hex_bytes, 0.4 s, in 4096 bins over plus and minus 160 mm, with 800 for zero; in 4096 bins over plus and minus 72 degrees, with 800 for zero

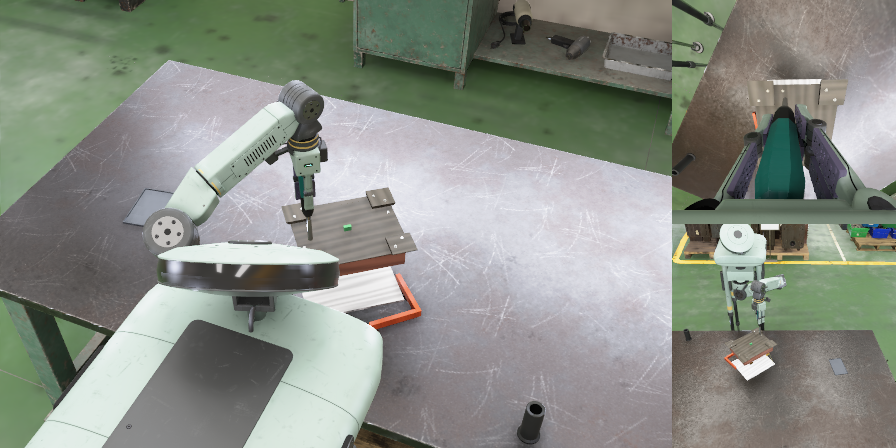R -78 1111 1258, 1 100 0, -23 1 97, 27. Base. Camera 1448, -1 69 73, 100 1 0

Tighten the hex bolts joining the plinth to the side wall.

800800800800800800FFF800800800
